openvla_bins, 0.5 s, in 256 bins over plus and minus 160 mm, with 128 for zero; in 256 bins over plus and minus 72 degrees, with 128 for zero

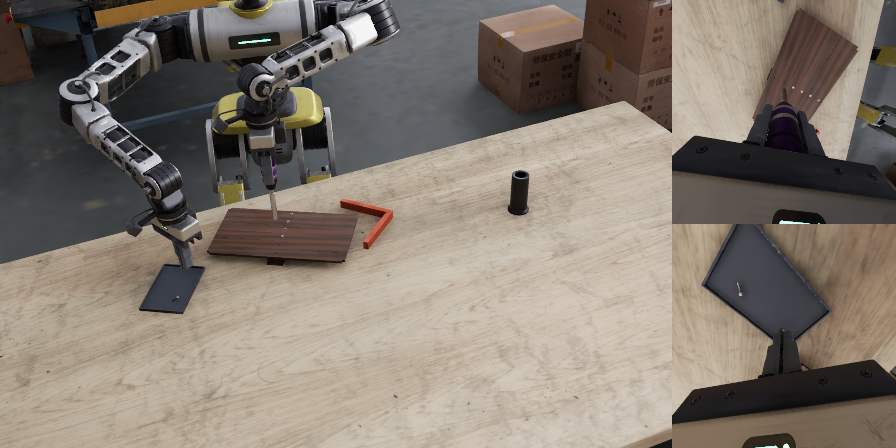R -321 79 1791, 11 79 60, -72 -35 60, 2. L -139 -105 1739, 7 80 59, -3 -59 81, 33. Base. Camera 1139, -7 -81 -59

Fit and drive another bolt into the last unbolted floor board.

169 100 142 69 93 103 0 128 128 128 128 128 128 35 128 128 128
